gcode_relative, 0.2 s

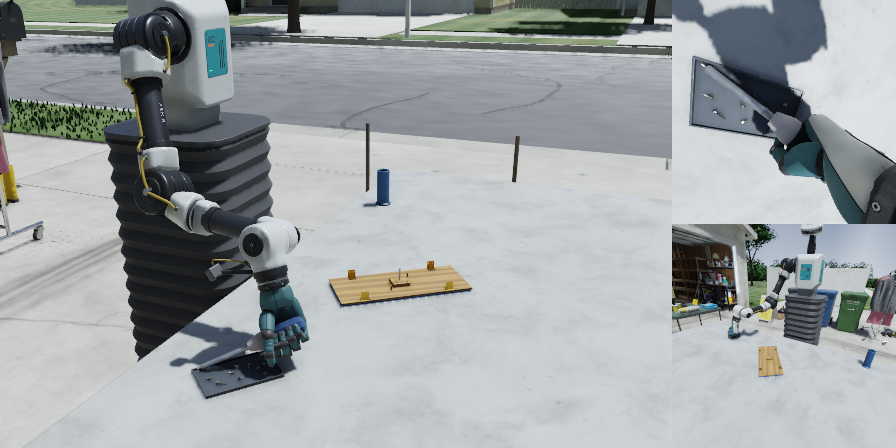R 478 -470 37, 52 -69 -51, -12 53 -84, 0, tips 36 63 103, 20 35 71, 5 34 70, -9 31 65, -22 30 64. Base. Camera 995 -1366 692, -39 85 -35, 91 41 -1

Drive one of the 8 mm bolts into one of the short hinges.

G91 G1 X7.8 Y2.9 Z4.4
M100 (little) 1.1 -0.1 0.4
